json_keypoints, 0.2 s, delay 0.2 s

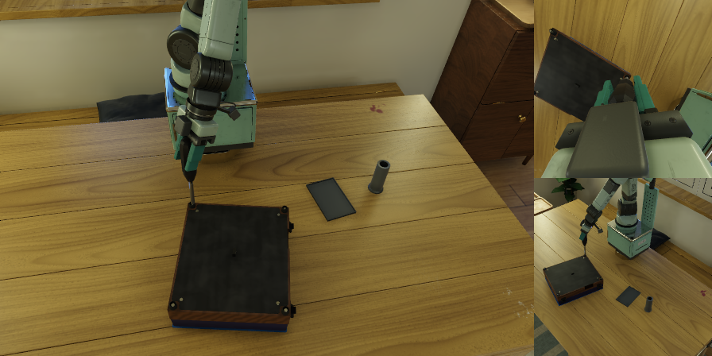R 332 -89 264, 18 -33 -92, -88 -47 -1, 38. Camera 1063 -76 973, -66 17 -73, 20 98 5
{"arm": {"points": [310.4, -48.9, 374.7, 358.0, -75.3, 263.8, 306.8, -102.6, 263.5]}}

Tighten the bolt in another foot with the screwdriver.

{"arm": {"points": [310.8, -51.8, 371.9, 341.6, -87.4, 261.1, 324.0, -96.9, 261.0]}}
